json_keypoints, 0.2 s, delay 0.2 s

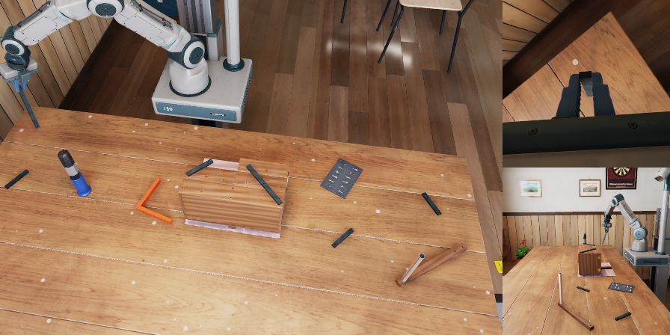R 288 -552 947, -2 -39 -92, -84 50 -20, 13. Base. Camera 1256 423 1937, -60 -9 -80, -15 99 0
{"arm": {"points": [290.4, -504.7, 1057.3, 302.0, -559.8, 950.0, 274.3, -543.2, 943.6]}, "base": [0.0, 0.0, 0.000]}

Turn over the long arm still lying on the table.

{"arm": {"points": [334.8, -454.7, 1025.2, 317.5, -541.1, 942.5, 290.8, -529.0, 940.7]}}
